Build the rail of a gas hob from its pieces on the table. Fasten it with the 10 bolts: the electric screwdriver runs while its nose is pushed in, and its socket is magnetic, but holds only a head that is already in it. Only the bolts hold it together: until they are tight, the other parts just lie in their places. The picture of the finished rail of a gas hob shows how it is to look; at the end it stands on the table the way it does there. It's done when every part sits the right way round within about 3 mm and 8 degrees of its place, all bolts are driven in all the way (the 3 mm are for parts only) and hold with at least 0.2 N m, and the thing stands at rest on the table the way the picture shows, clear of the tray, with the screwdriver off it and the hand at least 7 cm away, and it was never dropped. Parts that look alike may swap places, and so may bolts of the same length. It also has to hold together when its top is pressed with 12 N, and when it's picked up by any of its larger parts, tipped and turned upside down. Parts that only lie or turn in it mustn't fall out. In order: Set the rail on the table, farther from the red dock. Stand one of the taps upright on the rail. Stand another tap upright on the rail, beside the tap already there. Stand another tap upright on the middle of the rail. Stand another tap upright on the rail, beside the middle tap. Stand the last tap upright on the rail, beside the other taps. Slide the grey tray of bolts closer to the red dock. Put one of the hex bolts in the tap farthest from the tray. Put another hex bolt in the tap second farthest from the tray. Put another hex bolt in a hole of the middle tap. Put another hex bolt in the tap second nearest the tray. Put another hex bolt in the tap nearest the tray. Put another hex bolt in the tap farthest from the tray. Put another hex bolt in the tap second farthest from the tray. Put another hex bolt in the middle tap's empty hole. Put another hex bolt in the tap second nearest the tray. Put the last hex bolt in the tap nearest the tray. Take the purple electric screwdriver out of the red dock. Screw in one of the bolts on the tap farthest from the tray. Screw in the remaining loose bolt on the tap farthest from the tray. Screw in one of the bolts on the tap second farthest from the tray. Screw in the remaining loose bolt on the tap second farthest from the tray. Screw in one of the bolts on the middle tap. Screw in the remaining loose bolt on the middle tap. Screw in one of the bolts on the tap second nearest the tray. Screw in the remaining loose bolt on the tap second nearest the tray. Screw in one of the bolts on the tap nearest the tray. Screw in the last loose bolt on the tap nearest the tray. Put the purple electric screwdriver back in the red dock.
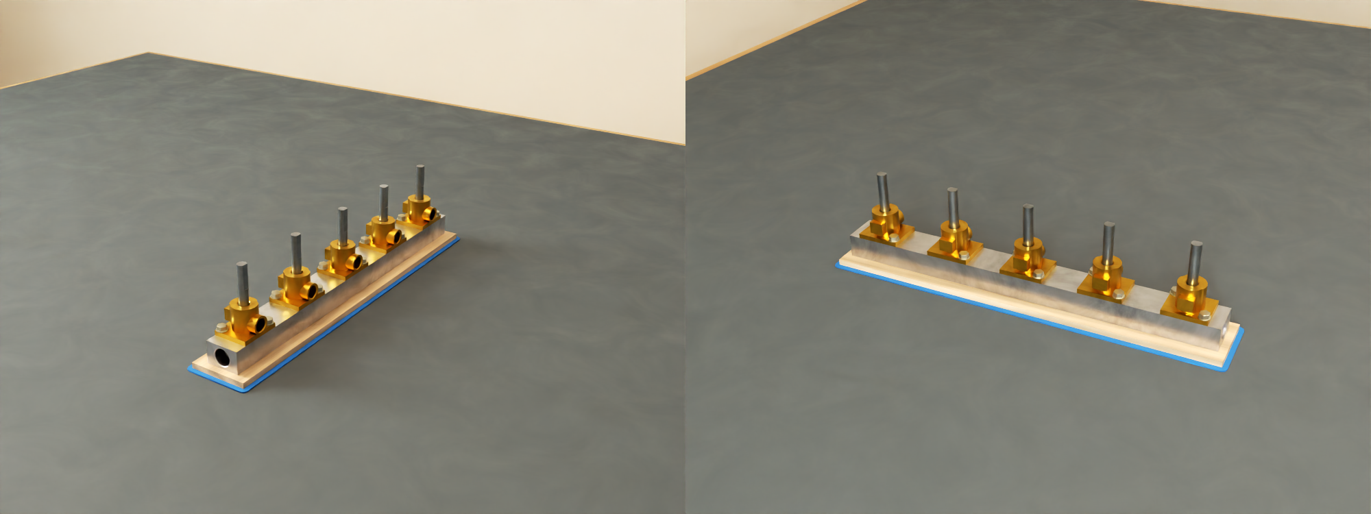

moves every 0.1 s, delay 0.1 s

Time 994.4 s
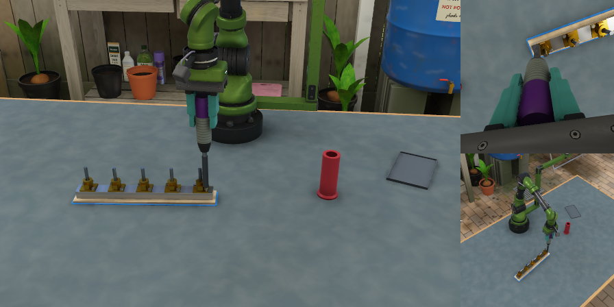C530 R484621487500600500402500519031e496538560

hold
hold
R500503501
R500504501
R500505501
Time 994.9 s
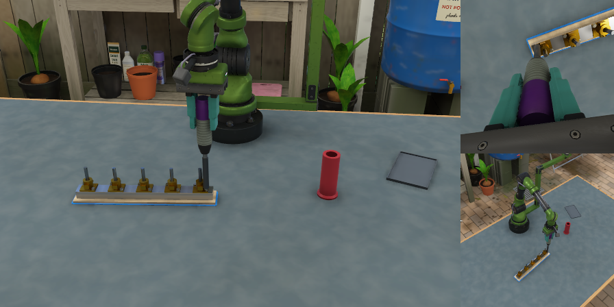C530 R484621487500600500402500519031e496538560

R501505501
R500505502
R499505502
R499505501
